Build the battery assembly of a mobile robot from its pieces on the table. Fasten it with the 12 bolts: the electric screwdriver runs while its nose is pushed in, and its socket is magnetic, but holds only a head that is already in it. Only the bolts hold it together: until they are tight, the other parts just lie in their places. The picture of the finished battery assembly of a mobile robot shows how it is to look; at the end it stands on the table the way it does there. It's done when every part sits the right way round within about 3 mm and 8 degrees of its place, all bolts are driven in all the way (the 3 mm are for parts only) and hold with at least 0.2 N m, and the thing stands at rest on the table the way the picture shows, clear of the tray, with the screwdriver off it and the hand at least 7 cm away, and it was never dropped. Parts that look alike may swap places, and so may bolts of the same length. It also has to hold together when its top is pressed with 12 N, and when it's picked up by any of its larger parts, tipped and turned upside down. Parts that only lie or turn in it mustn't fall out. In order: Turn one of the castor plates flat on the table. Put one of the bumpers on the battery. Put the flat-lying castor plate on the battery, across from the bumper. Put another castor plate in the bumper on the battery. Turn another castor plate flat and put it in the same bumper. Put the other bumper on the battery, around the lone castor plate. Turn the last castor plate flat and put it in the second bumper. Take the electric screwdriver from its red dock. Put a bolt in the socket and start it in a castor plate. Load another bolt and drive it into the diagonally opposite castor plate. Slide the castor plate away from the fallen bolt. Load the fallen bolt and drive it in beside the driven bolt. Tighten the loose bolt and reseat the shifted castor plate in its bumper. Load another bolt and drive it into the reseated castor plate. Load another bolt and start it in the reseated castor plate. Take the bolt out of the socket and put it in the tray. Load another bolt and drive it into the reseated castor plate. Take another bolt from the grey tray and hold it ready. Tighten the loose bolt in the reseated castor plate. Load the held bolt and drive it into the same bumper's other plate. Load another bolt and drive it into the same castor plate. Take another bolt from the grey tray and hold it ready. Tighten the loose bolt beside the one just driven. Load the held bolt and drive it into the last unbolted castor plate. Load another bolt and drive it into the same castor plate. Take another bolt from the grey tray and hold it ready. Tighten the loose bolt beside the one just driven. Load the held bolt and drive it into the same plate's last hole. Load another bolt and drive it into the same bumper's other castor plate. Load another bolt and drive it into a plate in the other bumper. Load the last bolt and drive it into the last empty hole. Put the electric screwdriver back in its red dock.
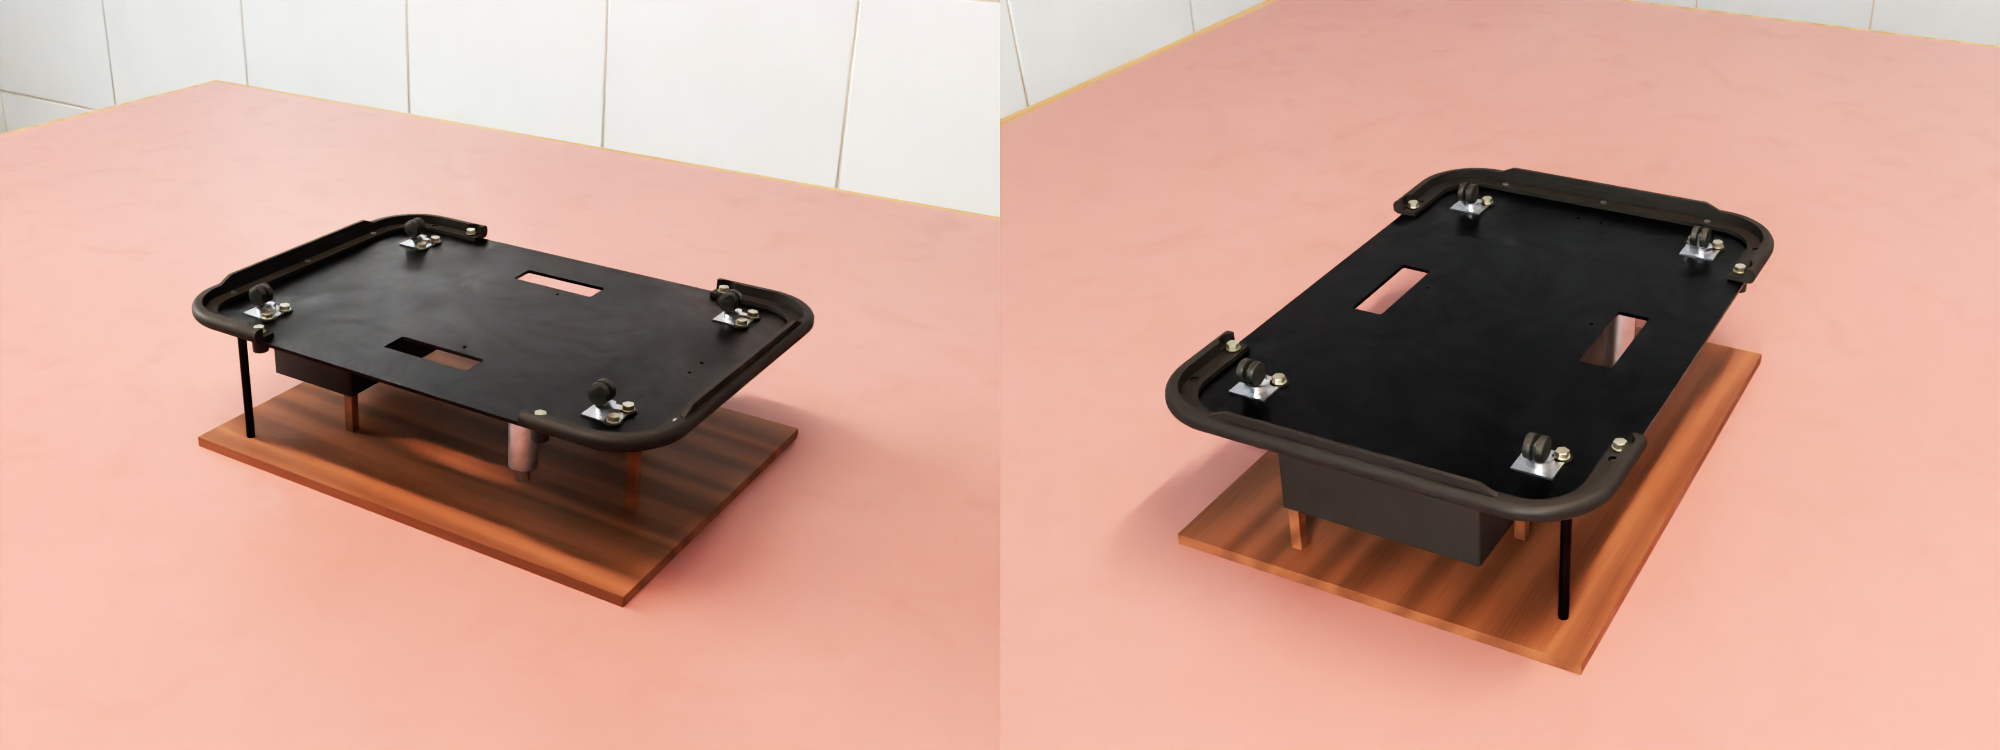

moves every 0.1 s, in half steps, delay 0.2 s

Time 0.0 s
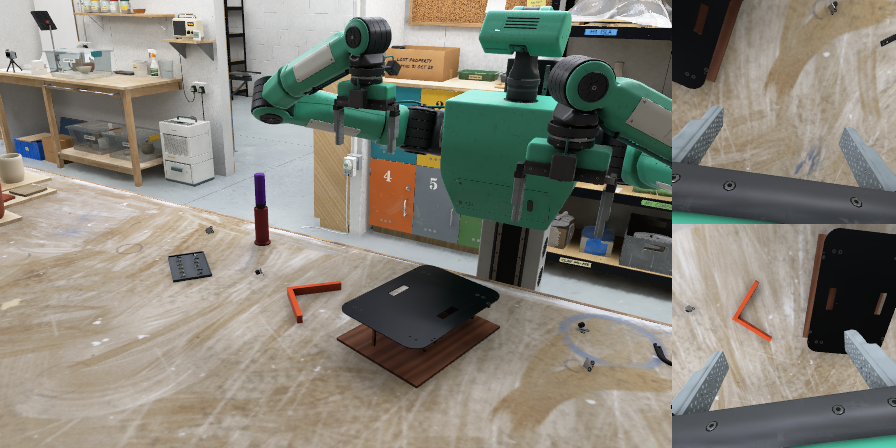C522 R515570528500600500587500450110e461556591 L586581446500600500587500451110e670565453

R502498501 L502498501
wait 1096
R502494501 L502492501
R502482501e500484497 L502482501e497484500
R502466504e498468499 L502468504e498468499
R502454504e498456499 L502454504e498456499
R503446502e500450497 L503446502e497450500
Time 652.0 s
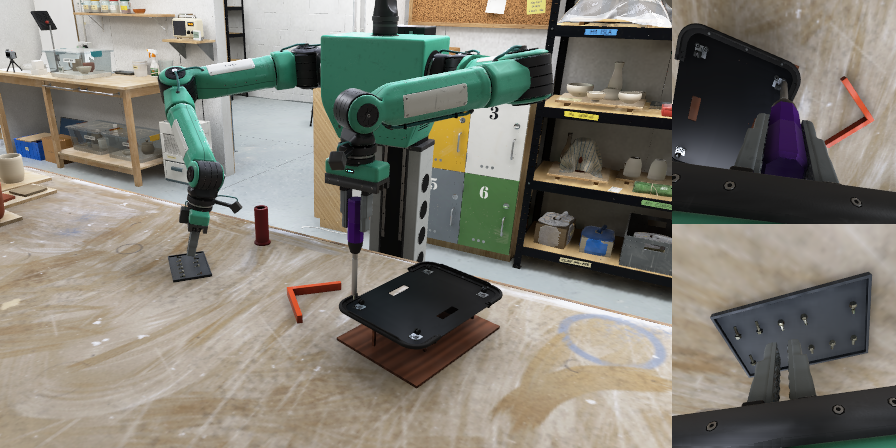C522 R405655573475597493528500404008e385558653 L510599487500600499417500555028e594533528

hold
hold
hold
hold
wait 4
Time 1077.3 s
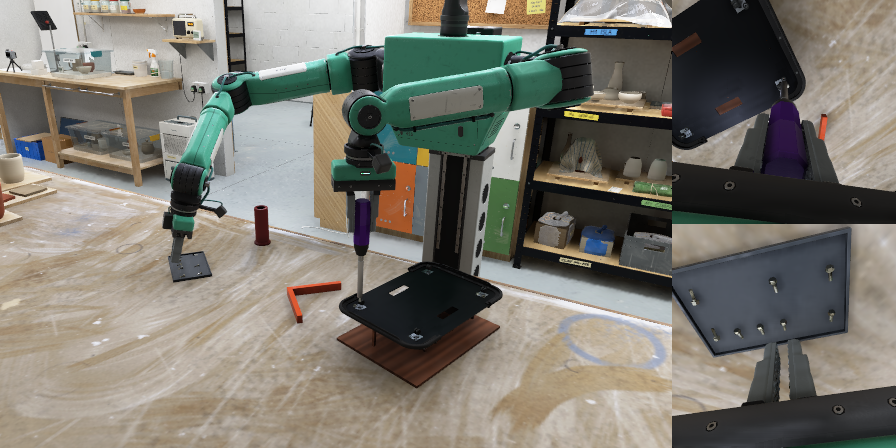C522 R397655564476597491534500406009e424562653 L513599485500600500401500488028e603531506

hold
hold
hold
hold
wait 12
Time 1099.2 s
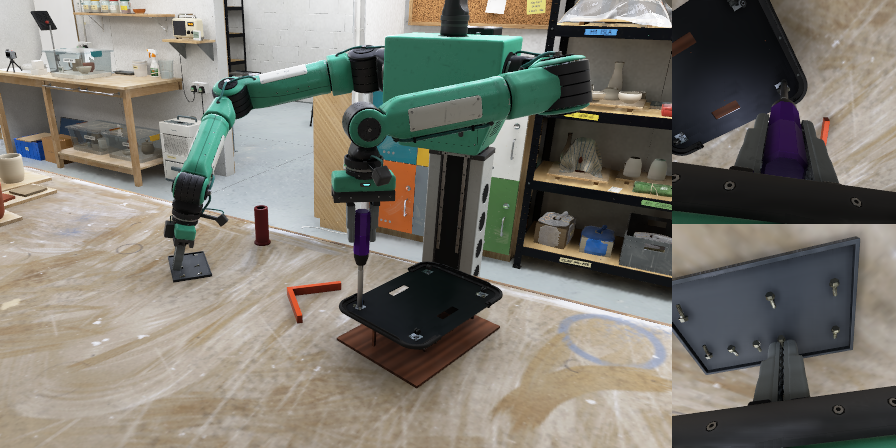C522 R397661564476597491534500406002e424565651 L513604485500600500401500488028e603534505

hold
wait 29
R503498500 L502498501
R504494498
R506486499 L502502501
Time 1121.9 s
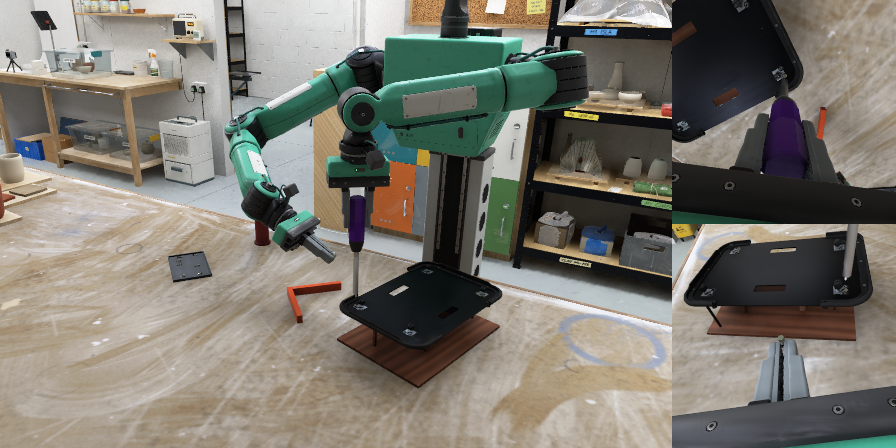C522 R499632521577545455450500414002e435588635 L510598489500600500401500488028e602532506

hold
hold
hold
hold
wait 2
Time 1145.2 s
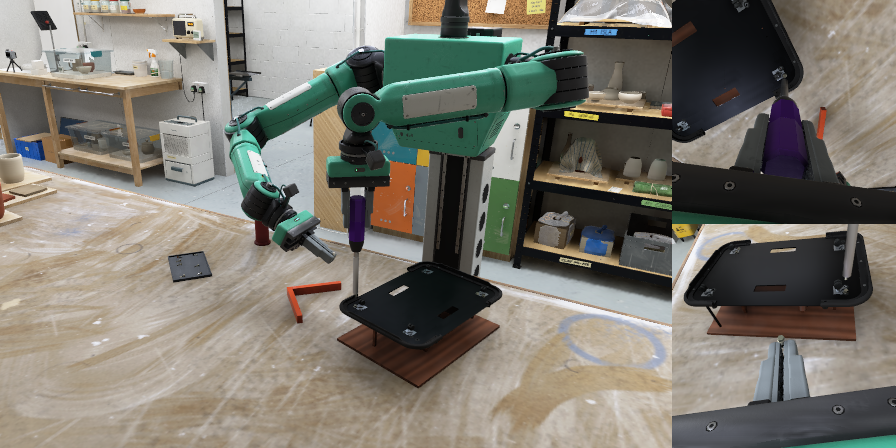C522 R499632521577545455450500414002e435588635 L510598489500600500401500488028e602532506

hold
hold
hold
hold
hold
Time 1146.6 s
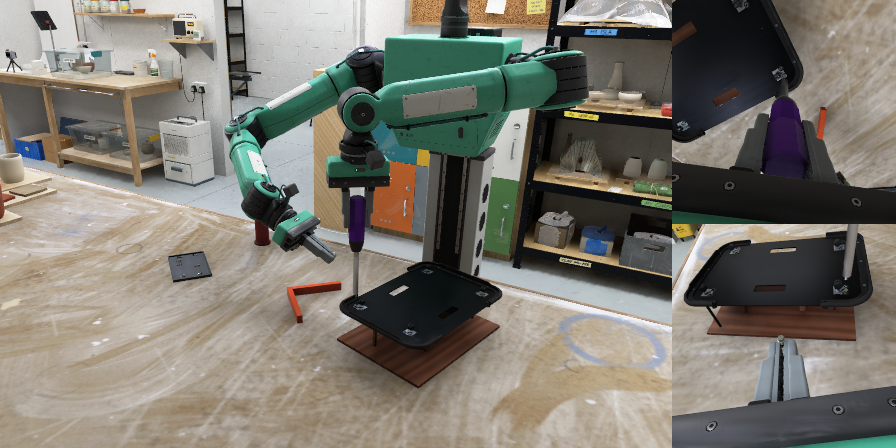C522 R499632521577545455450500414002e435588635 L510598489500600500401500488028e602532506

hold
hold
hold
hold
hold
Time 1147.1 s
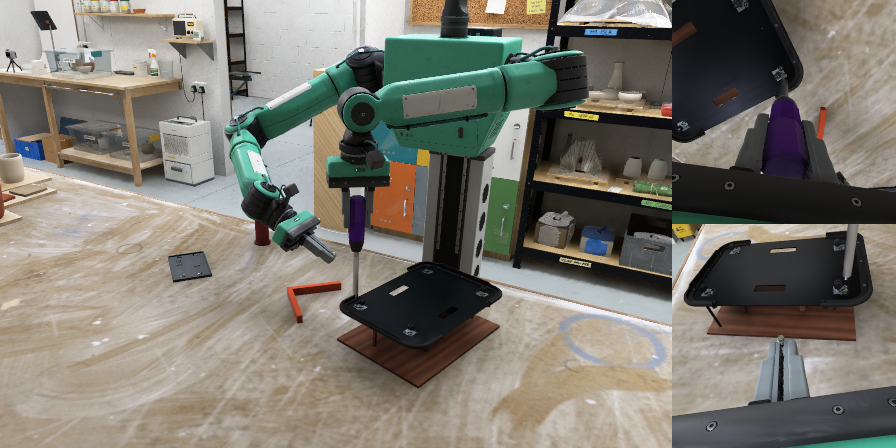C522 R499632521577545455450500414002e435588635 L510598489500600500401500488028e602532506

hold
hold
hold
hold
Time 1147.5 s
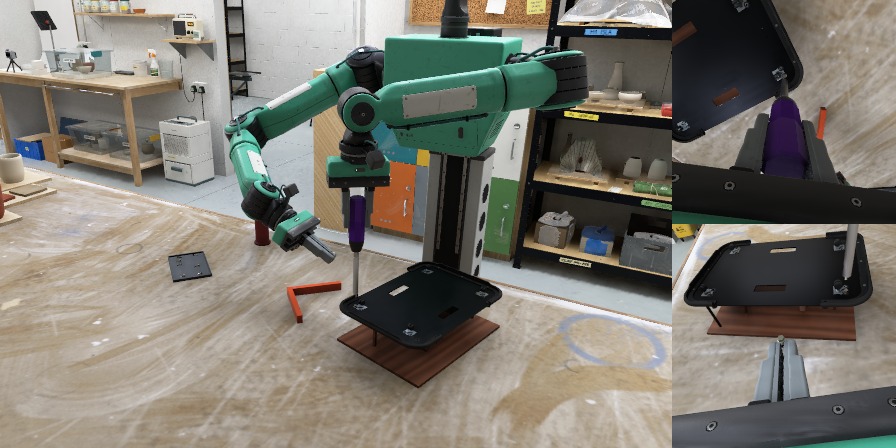C522 R499632521577545455450500414002e435588635 L510598489500600500401500488028e602532506

hold
hold
hold
hold
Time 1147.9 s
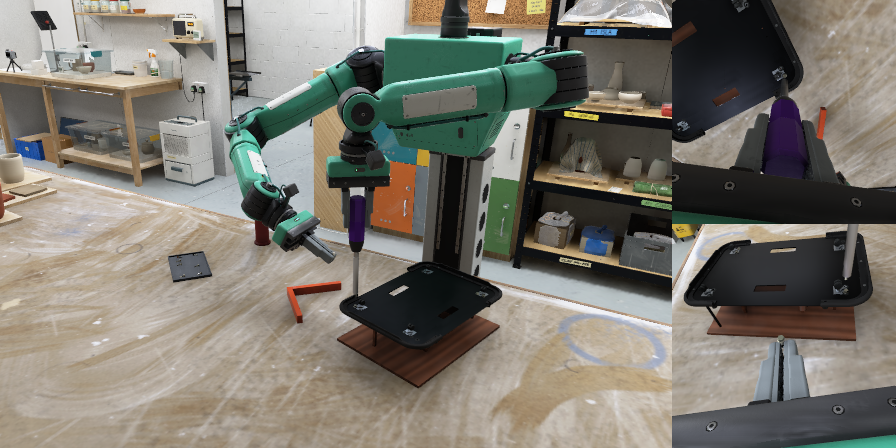C522 R499632521577545455450500414002e435588635 L510598489500600500401500488028e602532506

hold
hold
hold
hold
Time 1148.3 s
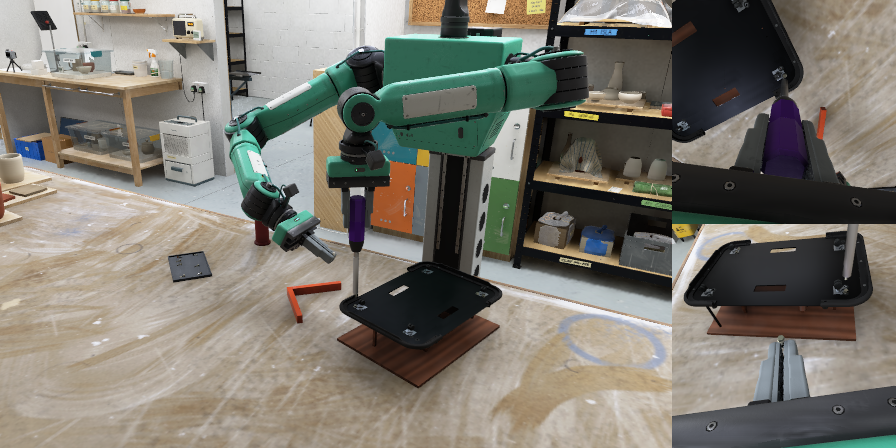C522 R499632521577545455450500414002e435588635 L510598489500600500401500488028e602532506

hold
hold
hold
hold
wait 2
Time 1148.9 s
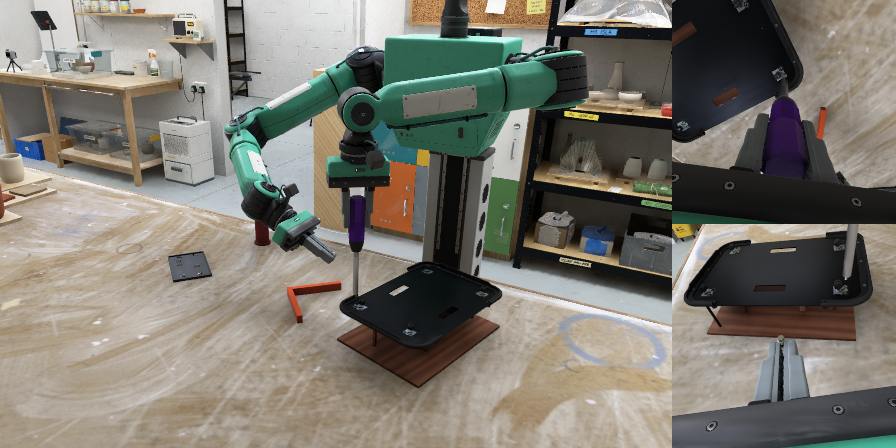C522 R499632521577545455450500414002e435588635 L510598489500600500401500488028e602532506

hold
hold
hold
hold
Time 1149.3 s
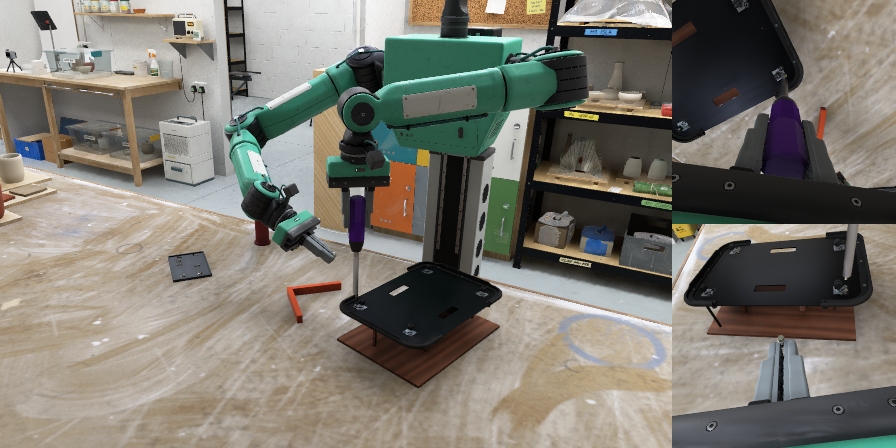C522 R499632521577545455450500414002e435588635 L510598489500600500401500488028e602532506

hold
hold
hold
hold
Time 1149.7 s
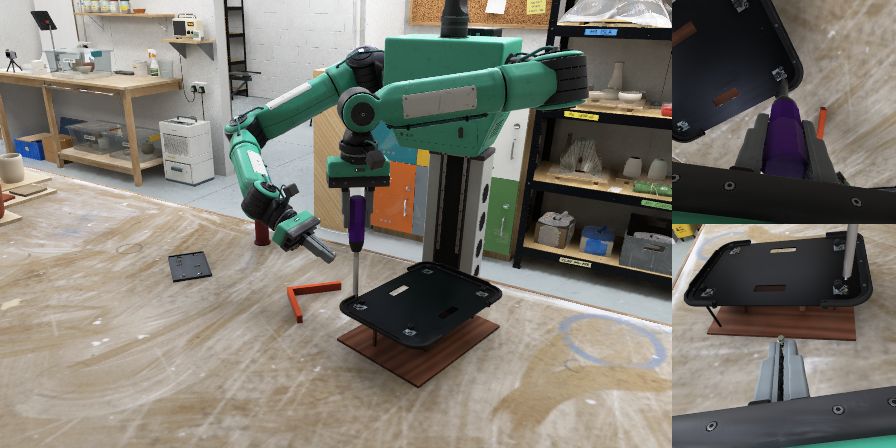C522 R499632521577545455450500414002e435588635 L510598489500600500401500488028e602532506

hold
hold
hold
hold
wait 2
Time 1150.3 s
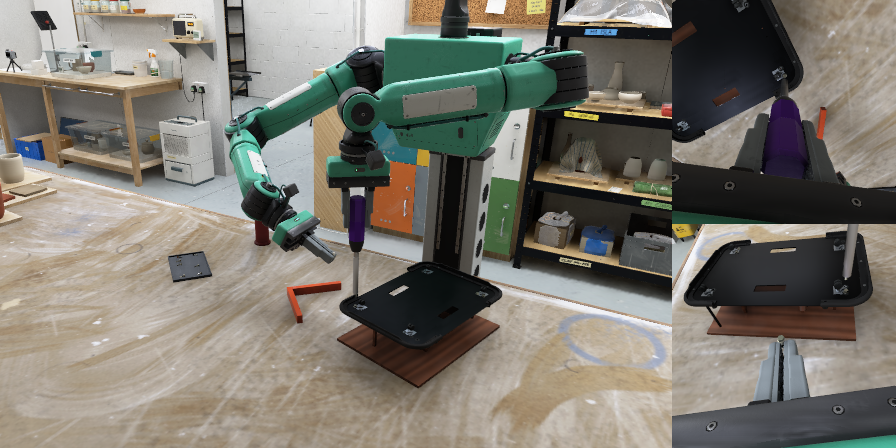C522 R499632521577545455450500414002e435588635 L510598489500600500401500488028e602532506

hold
hold
hold
hold
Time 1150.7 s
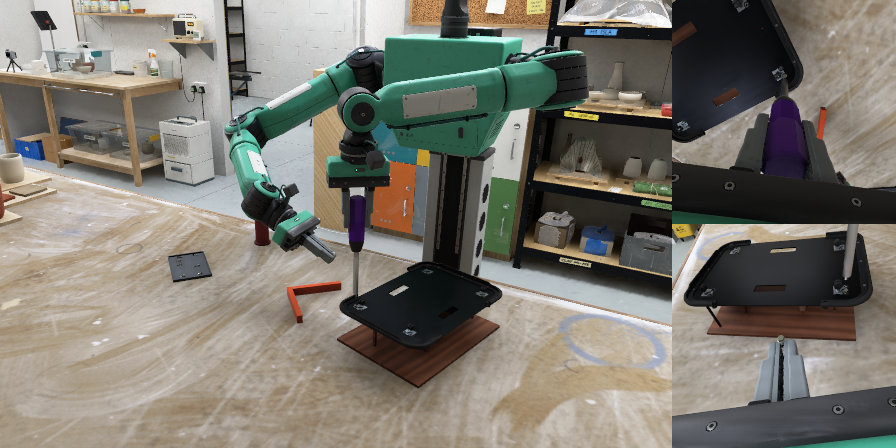C522 R499632521577545455450500414002e435588635 L510598489500600500401500488028e602532506

hold
hold
hold
hold
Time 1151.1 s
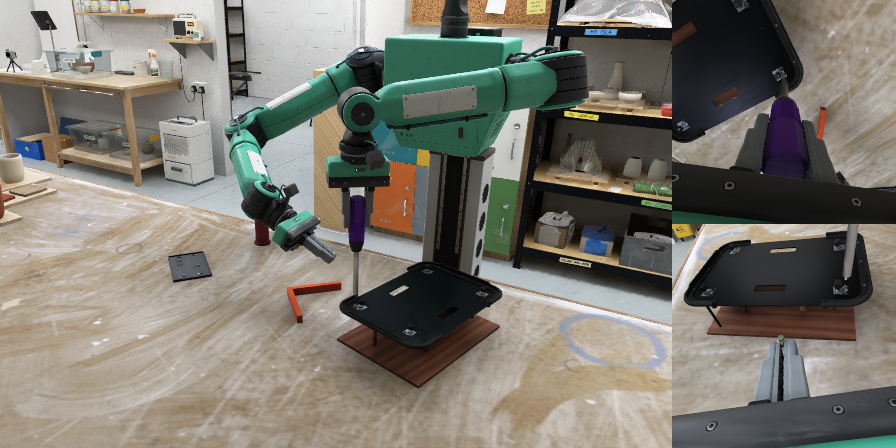C522 R499632521577545455450500414002e435588635 L510598489500600500401500488028e602532506

hold
hold
hold
hold
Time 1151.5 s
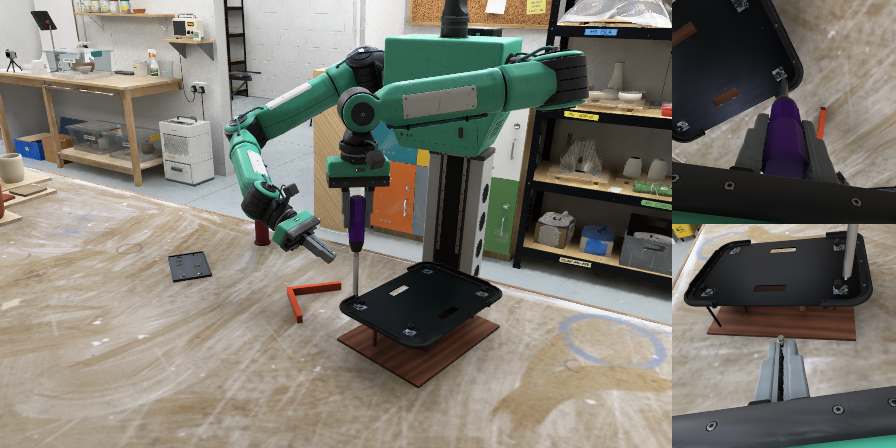C522 R499632521577545455450500414002e435588635 L510598489500600500401500488028e602532506

hold
hold
hold
hold
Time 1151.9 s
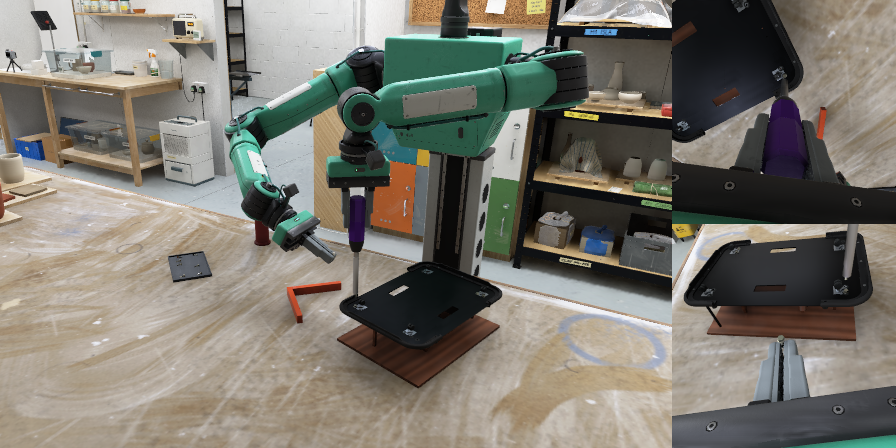C522 R499632521577545455450500414002e435588635 L510598489500600500401500488028e602532506

hold
hold
hold
hold
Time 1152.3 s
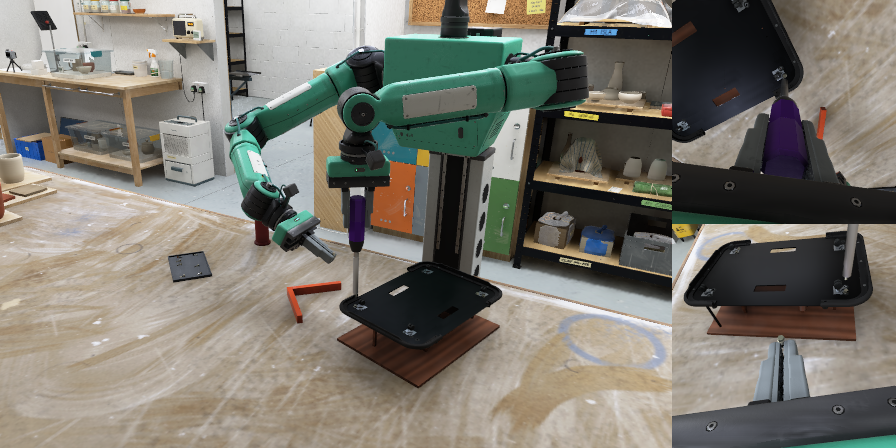C522 R499632521577545455450500414002e435588635 L510598489500600500401500488028e602532506

hold
hold
hold
hold
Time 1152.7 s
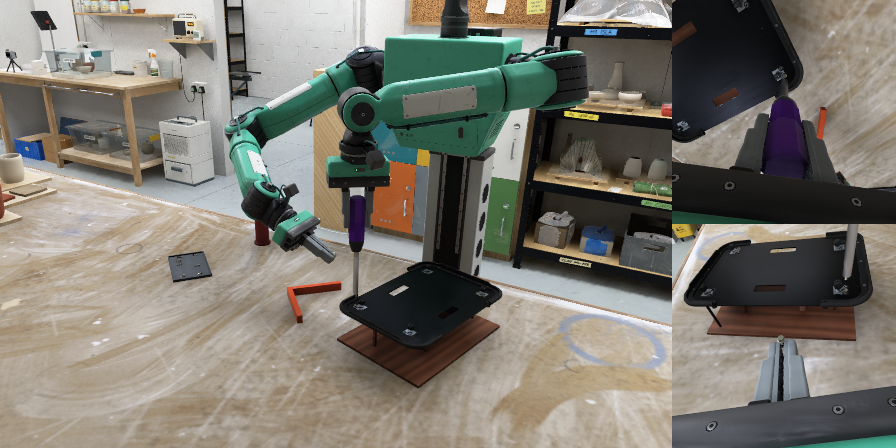C522 R499632521577545455450500414002e435588635 L510598489500600500401500488028e602532506

hold
hold
hold
hold
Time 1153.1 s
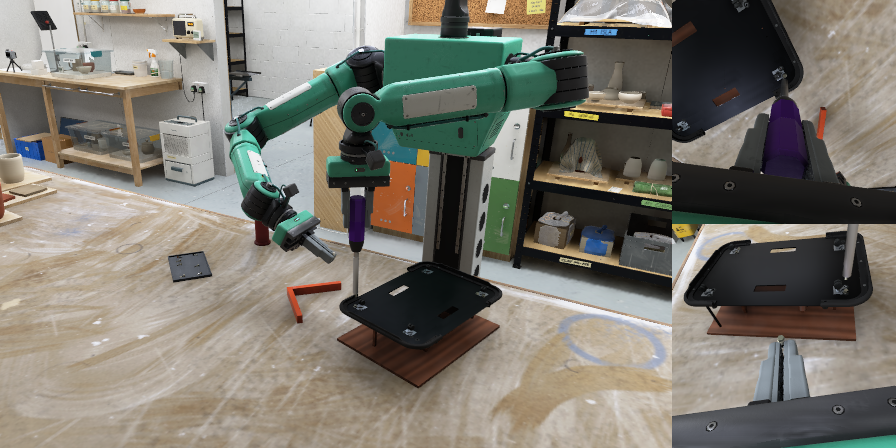C522 R499632521577545455450500414002e435588635 L510598489500600500401500488028e602532506

hold
hold
hold
hold
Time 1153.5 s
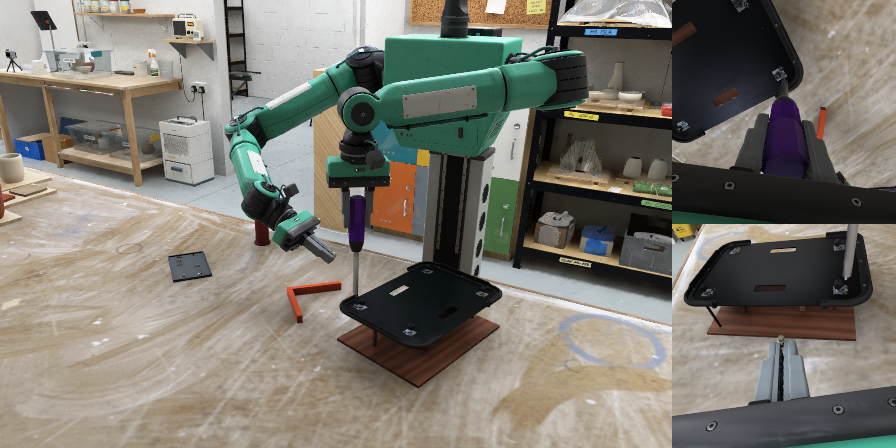C522 R499632521577545455450500414002e435588635 L510598489500600500401500488028e602532506

hold
hold
hold
hold
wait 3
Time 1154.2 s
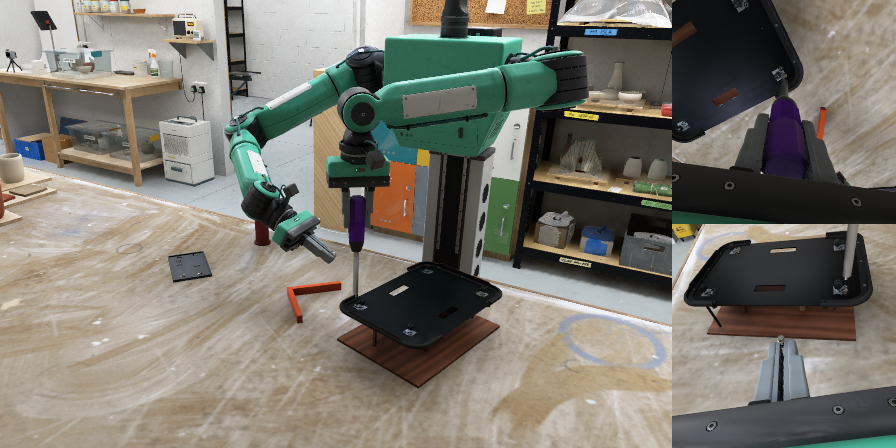C522 R499632521577545455450500414002e435588635 L510598489500600500401500488028e602532506

hold
hold
hold
hold
hold
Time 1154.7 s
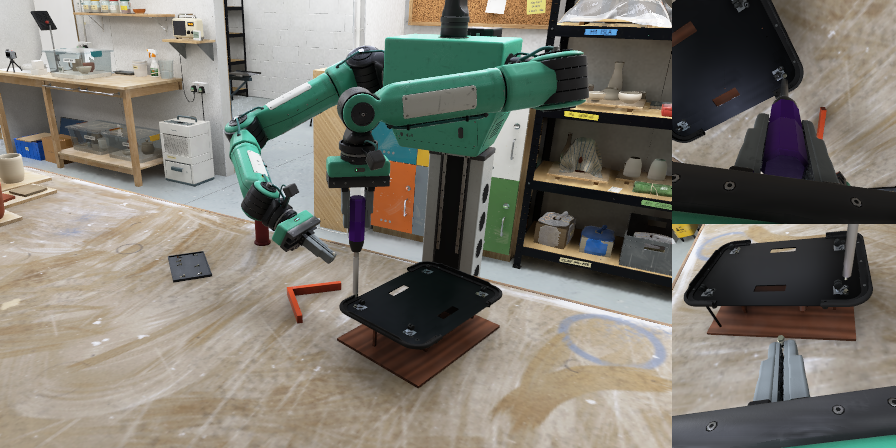C522 R499632521577545455450500414002e435588635 L510598489500600500401500488028e602532506

hold
hold
hold
hold
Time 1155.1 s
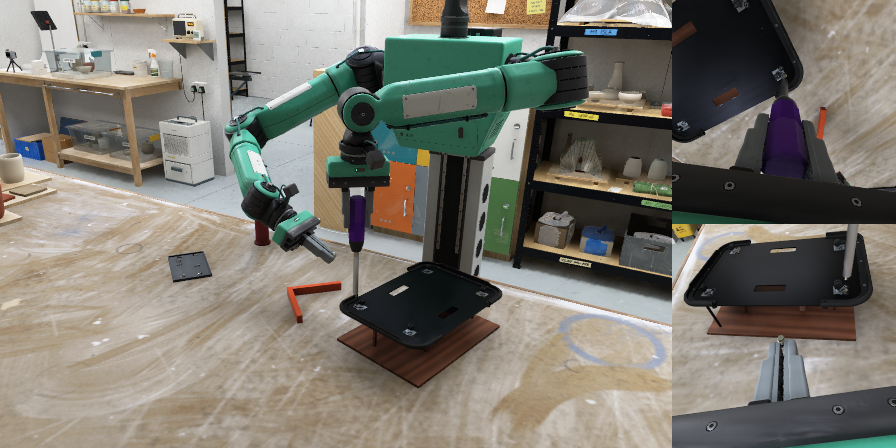C522 R499632521577545455450500414002e435588635 L510598489500600500401500488028e602532506

hold
hold
hold
hold
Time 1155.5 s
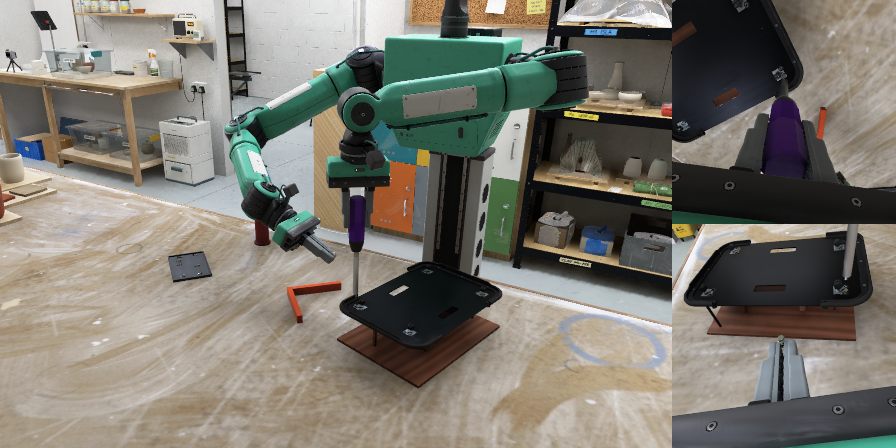C522 R499632521577545455450500414002e435588635 L510598489500600500401500488028e602532506

hold
hold
hold
hold
hold
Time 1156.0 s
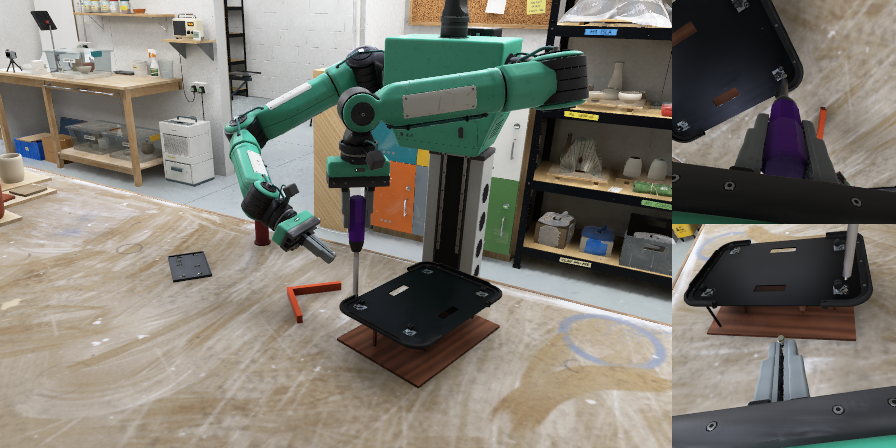C522 R499632521577545455450500414002e435588635 L510598489500600500401500488028e602532506

hold
hold
hold
hold
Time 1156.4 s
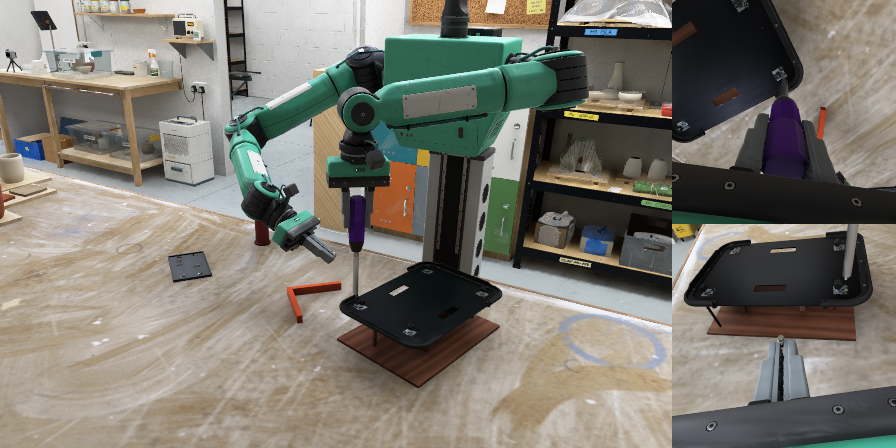C522 R499632521577545455450500414002e435588635 L510598489500600500401500488028e602532506

hold
hold
hold
hold
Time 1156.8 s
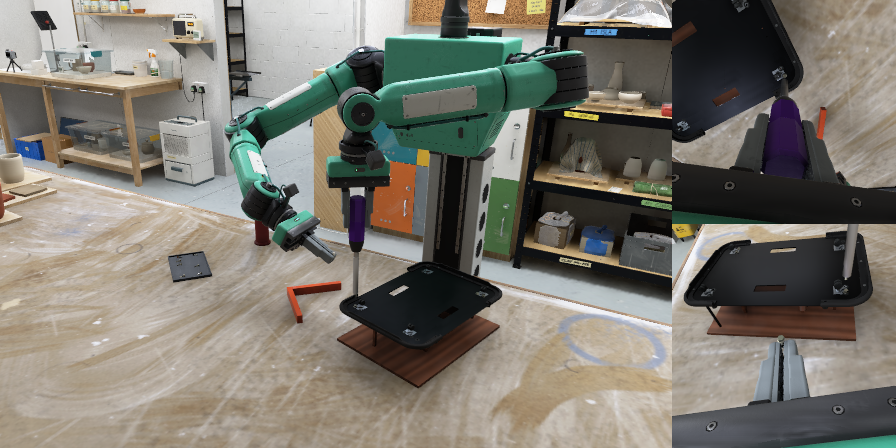C522 R499632521577545455450500414002e435588635 L510598489500600500401500488028e602532506

hold
hold
hold
hold
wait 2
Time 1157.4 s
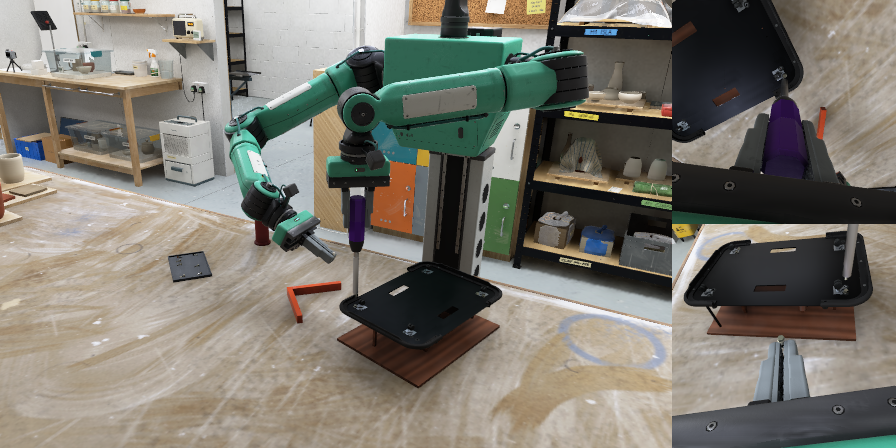C522 R499632521577545455450500414002e435588635 L510598489500600500401500488028e602532506

hold
hold
hold
hold
hold
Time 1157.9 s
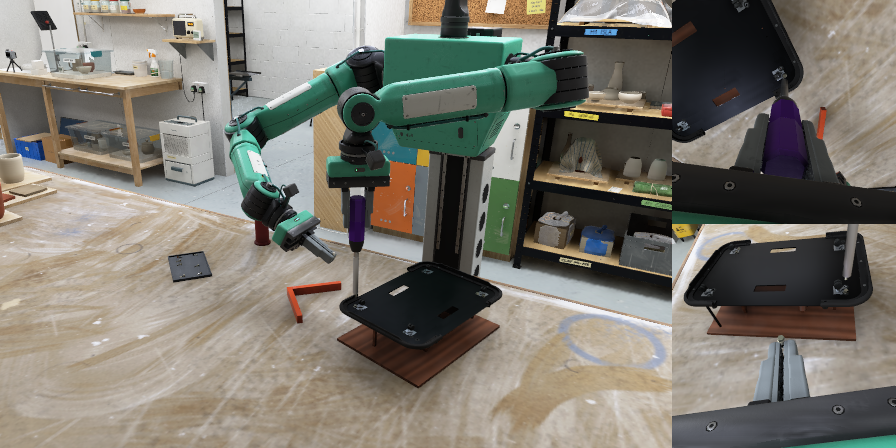C522 R499632521577545455450500414002e435588635 L510598489500600500401500488028e602532506

hold
hold
hold
hold
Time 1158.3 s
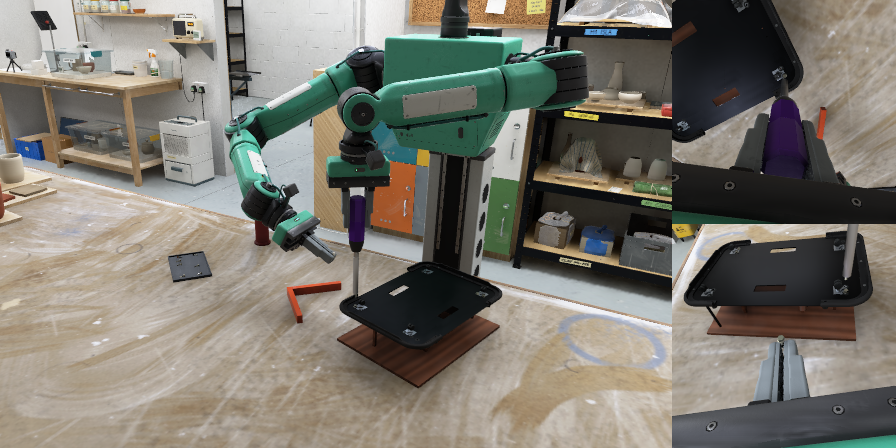C522 R499632521577545455450500414002e435588635 L510598489500600500401500488028e602532506

hold
hold
hold
hold
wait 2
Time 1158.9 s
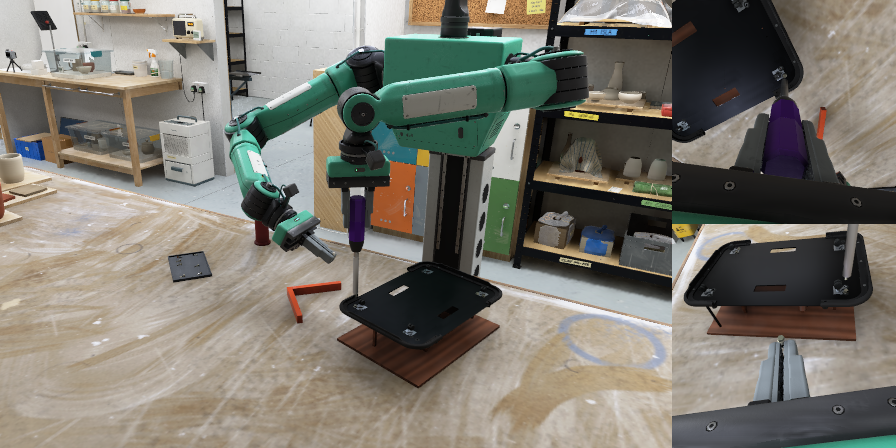C522 R499632521577545455450500414002e435588635 L510598489500600500401500488028e602532506

hold
hold
hold
hold
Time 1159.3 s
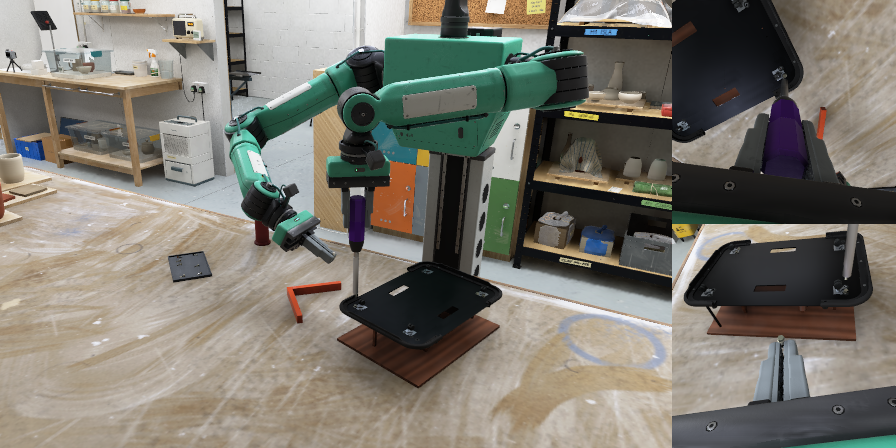C522 R499632521577545455450500414002e435588635 L510598489500600500401500488028e602532506

hold
hold
hold
hold
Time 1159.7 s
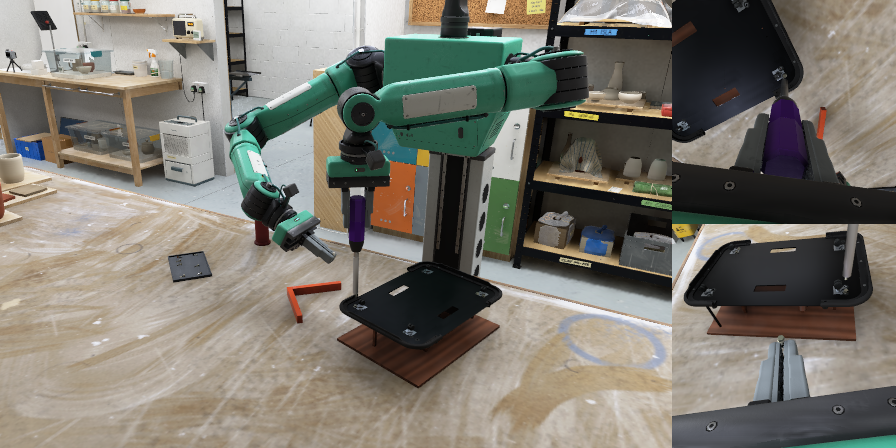C522 R499632521577545455450500414002e435588635 L510598489500600500401500488028e602532506

hold
hold
hold
hold
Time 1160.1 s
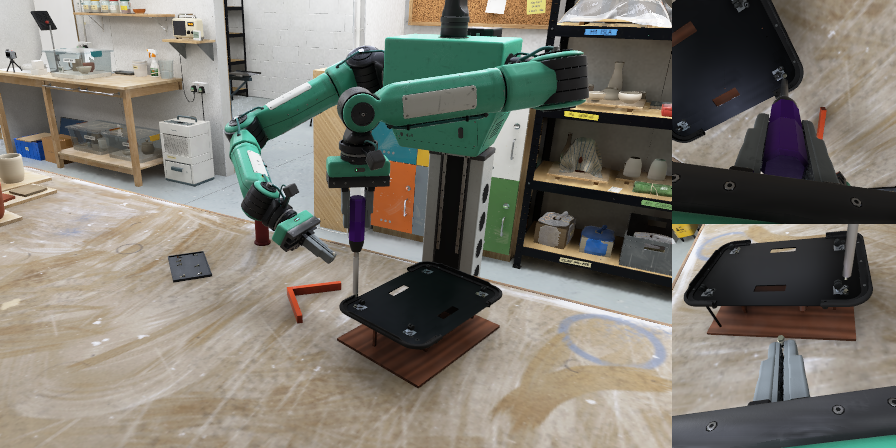C522 R499632521577545455450500414002e435588635 L510598489500600500401500488028e602532506

hold
hold
hold
hold
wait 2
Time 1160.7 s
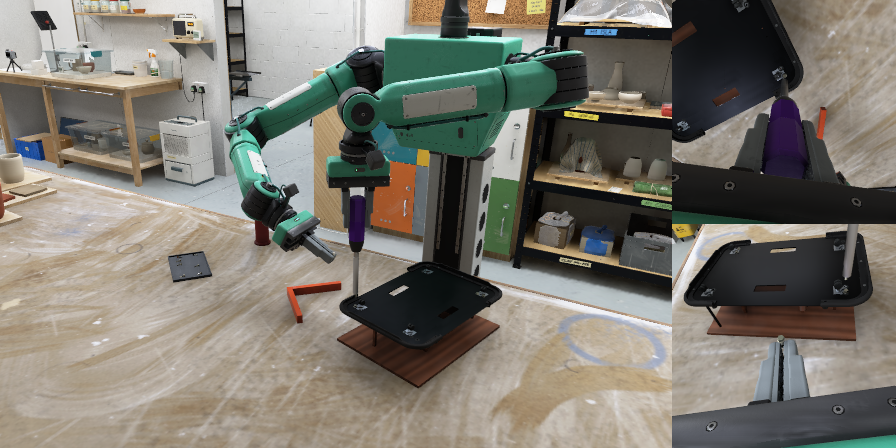C522 R499632521577545455450500414002e435588635 L510598489500600500401500488028e602532506

hold
hold
hold
hold
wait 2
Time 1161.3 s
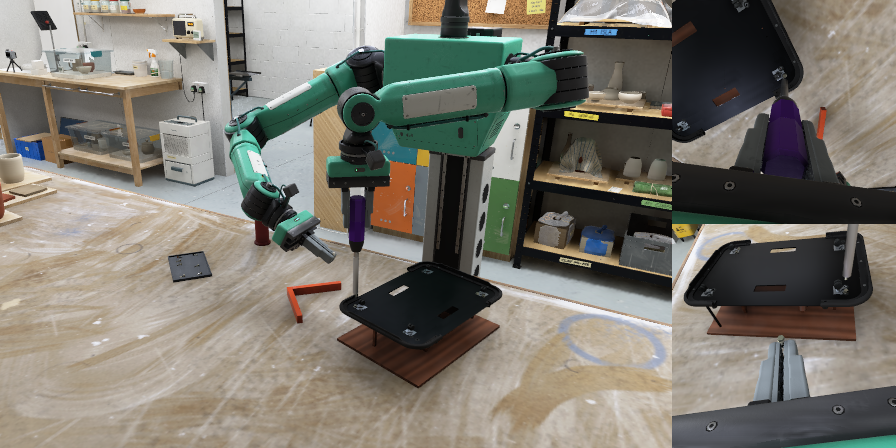C522 R499632521577545455450500414002e435588635 L510598489500600500401500488028e602532506

hold
hold
hold
hold
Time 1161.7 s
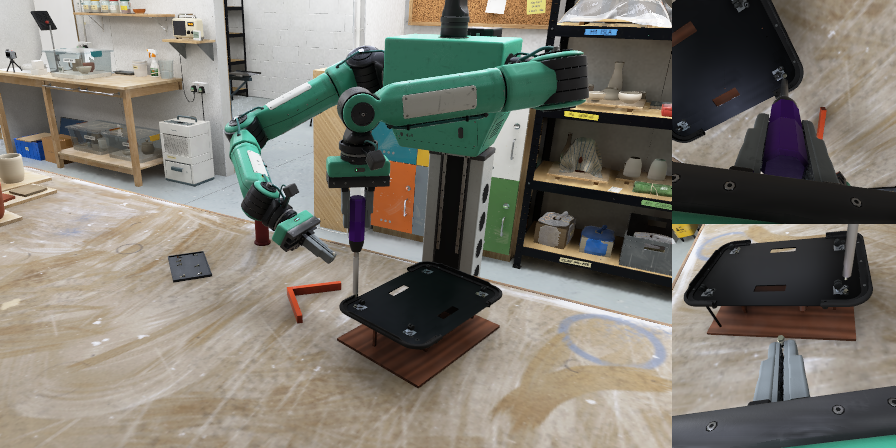C522 R499632521577545455450500414002e435588635 L510598489500600500401500488028e602532506

hold
hold
hold
hold
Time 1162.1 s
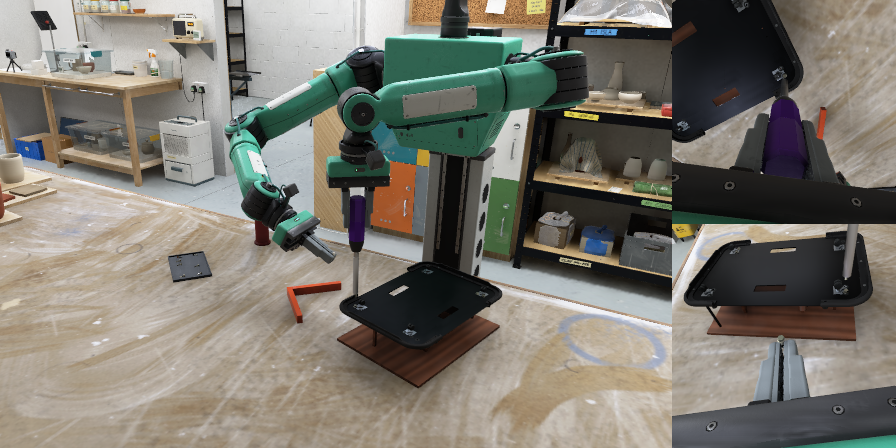C522 R499632521577545455450500414002e435588635 L510598489500600500401500488028e602532506

hold
hold
hold
hold
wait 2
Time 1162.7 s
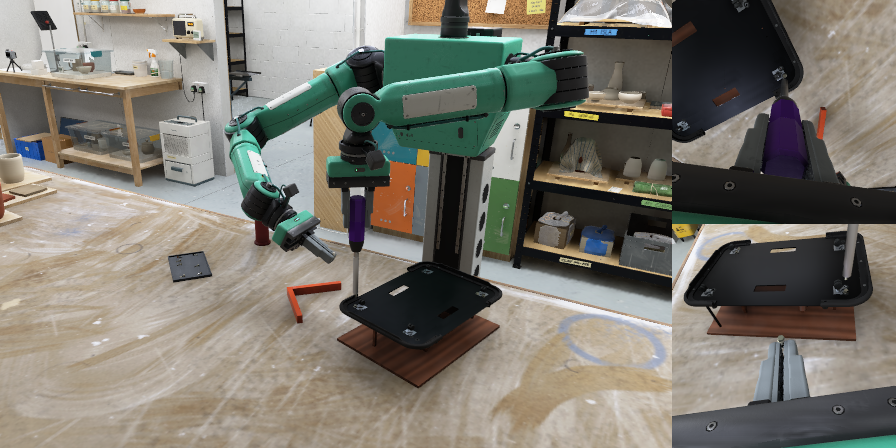C522 R499632521577545455450500414002e435588635 L510598489500600500401500488028e602532506

hold
hold
hold
hold
hold
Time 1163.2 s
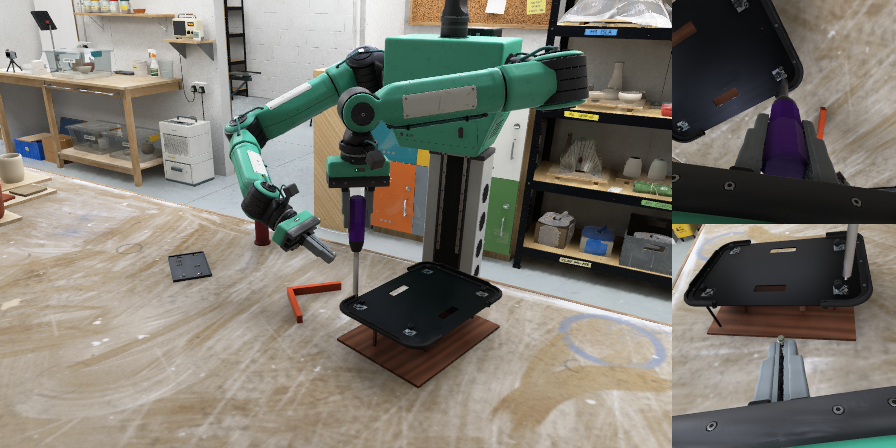C522 R499632521577545455450500414002e435588635 L510598489500600500401500488028e602532506

hold
hold
hold
hold
hold
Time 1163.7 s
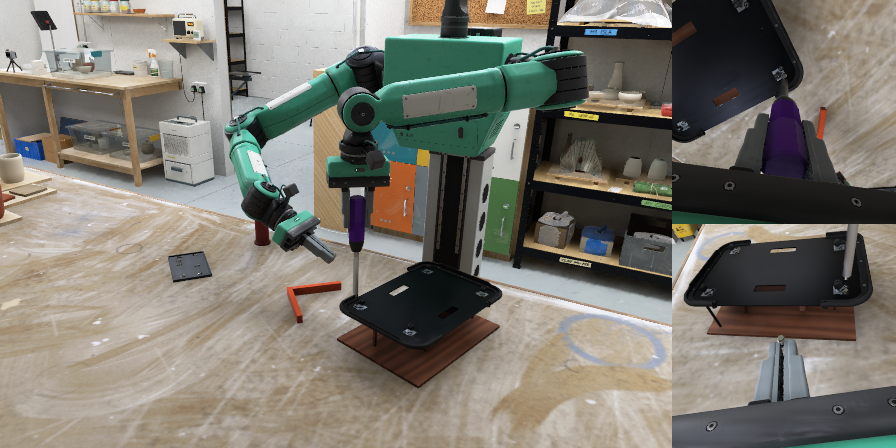C522 R499632521577545455450500414002e435588635 L510598489500600500401500488028e602532506

hold
hold
hold
hold
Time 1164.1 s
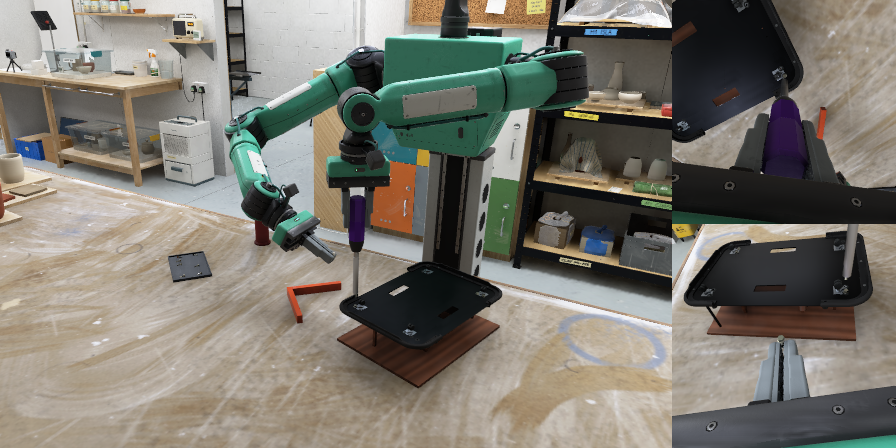C522 R499632521577545455450500414002e435588635 L510598489500600500401500488028e602532506

hold
hold
hold
hold
hold
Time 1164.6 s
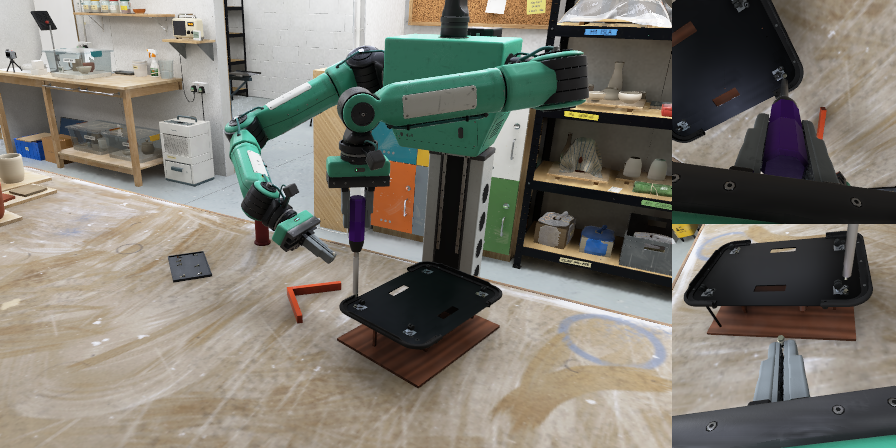C522 R499632521577545455450500414002e435588635 L510598489500600500401500488028e602532506

hold
hold
hold
hold
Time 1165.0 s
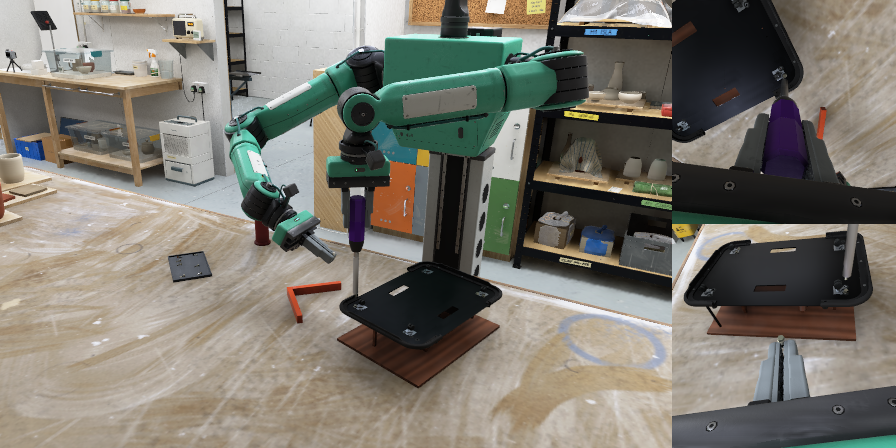C522 R499632521577545455450500414002e435588635 L510598489500600500401500488028e602532506

hold
hold
hold
hold
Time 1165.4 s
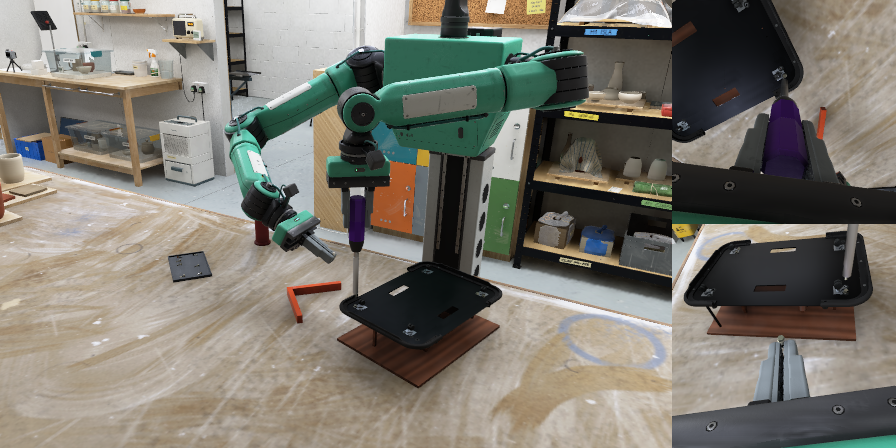C522 R499632521577545455450500414002e435588635 L510598489500600500401500488028e602532506

hold
hold
hold
hold
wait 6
